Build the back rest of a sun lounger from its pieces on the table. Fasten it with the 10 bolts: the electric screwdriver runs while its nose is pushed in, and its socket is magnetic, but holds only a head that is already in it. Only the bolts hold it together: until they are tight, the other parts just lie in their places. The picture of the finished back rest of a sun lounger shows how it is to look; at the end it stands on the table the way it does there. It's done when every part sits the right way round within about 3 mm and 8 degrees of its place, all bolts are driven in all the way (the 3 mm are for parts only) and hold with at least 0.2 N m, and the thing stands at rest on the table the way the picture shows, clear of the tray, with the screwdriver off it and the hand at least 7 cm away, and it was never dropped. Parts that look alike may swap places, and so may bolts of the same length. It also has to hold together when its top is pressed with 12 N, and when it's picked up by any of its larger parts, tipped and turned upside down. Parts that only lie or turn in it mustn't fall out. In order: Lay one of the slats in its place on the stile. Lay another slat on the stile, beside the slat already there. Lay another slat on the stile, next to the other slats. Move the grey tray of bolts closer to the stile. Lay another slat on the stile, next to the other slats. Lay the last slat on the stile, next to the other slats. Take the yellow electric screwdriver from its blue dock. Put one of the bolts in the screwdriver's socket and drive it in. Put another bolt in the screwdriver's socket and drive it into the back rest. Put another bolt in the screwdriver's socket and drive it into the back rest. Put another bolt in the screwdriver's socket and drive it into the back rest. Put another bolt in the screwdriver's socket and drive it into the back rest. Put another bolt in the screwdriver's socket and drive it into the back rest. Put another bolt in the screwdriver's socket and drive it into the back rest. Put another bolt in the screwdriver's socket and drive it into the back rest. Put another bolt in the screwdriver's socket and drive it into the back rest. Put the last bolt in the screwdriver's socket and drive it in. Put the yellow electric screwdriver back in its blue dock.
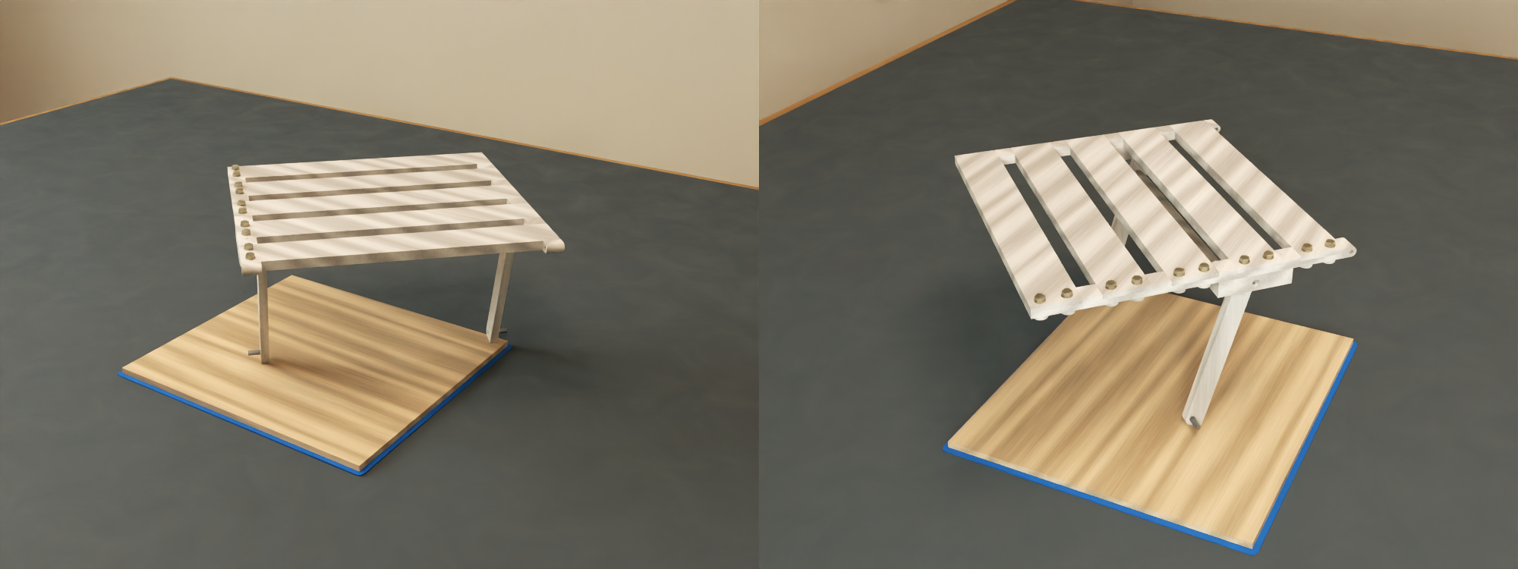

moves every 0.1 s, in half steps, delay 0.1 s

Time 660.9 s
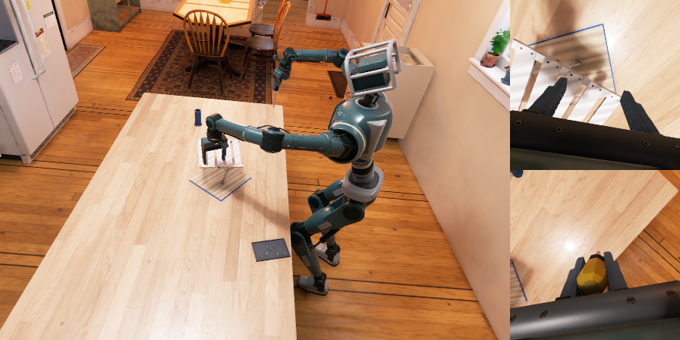C540 R555718701478596519567500574028e644669701 L472751568500600500407500463081e526683523

B507488435
B506490442
B505492452
B504493463
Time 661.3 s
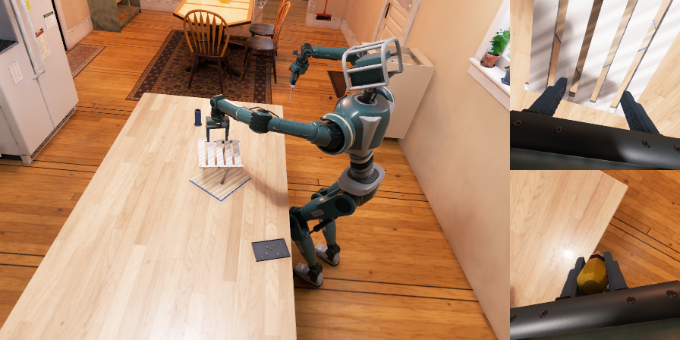C540 R578718720482596522579500561028e662669704 L474751603500600500402500480081e520683545

B503495475
B502498488
hold
hold
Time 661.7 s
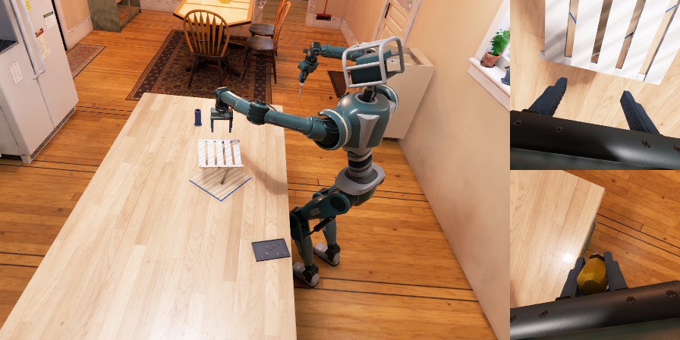C540 R590718727484596524584500554028e673669704 L477750620500600500401500488081e518683558

hold
hold
hold
hold
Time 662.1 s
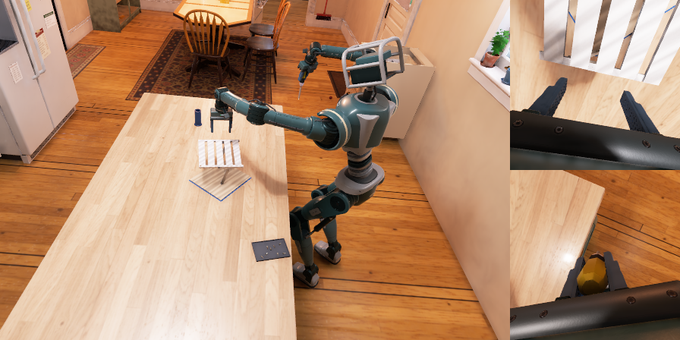C540 R590718727484596524584500555028e673669704 L477750619500600500401500488081e518683558

hold
hold
hold
hold
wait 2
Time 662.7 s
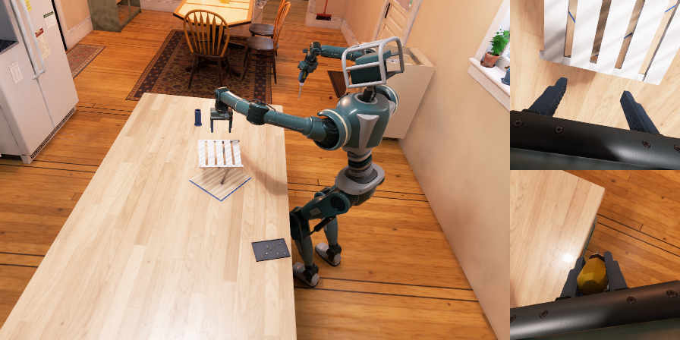C540 R590718727484596524584500555028e673669704 L477751619500600500401500488081e518683558

L498500499
L490498492
L477498481
L459500466
L446502455
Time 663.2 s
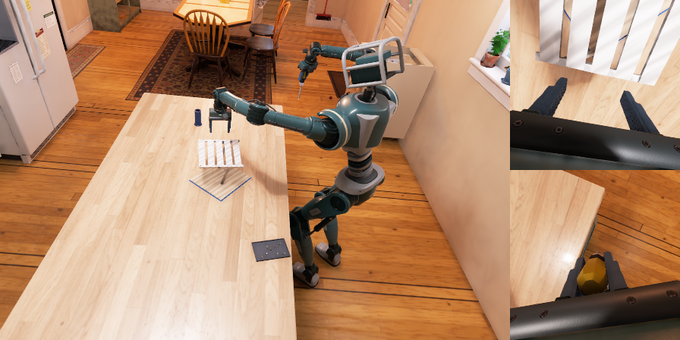C540 R590718727484596524584500555028e673669704 L473750616500600500401500488081e518684557

L439510450
L442518456
L456528469
L473530482
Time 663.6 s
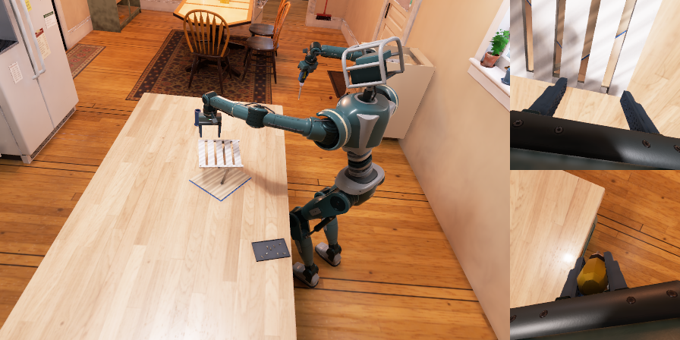C540 R590718727484596524584500555028e673669704 L461753606500600501401500488081e517689559

L488524491
L497514497
L500508500
hold
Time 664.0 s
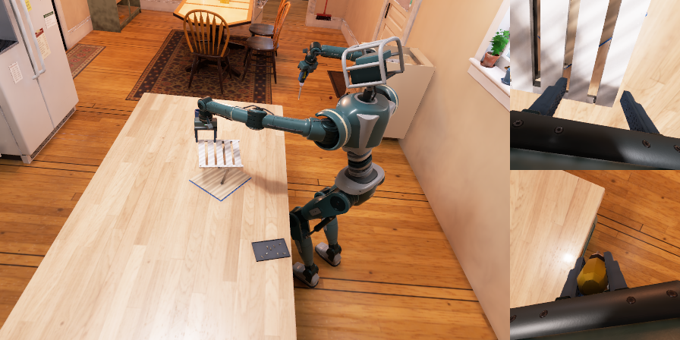C540 R590718727484596524584500555028e673669704 L458758604500600500401500488081e517691559

hold
hold
hold
hold
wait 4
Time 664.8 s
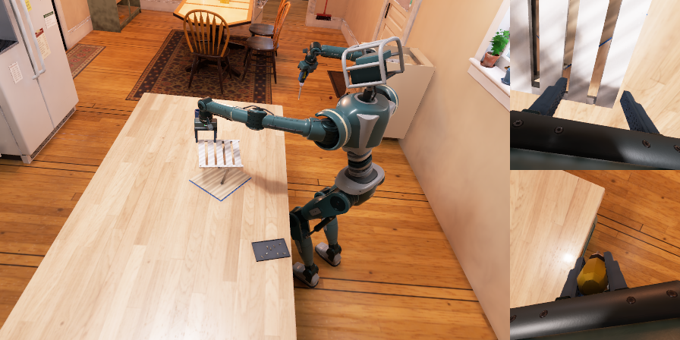C540 R590718727484596524584500555028e673669704 L458758605500600500401500488081e517691560

hold
hold
hold
hold
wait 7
